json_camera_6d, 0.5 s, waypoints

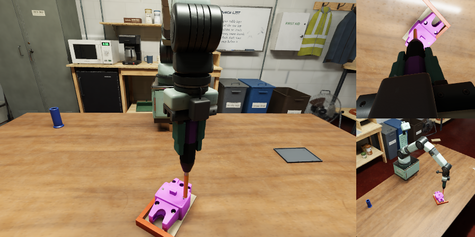R 21 58 378, -3 91 41, -92 14 -37, 32. Camera 1187, 3 -91 -41
{"arm": {"position": [0.021, 0.058, 0.378], "rotation": [0.399, 0.384, -0.833, -0.917, 0.142, -0.373], "gripper": 0.032}}

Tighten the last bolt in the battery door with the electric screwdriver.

{"arm": {"position": [0.020, 0.057, 0.383], "rotation": [0.397, 0.385, -0.833, -0.917, 0.141, -0.372], "gripper": 0.000}}
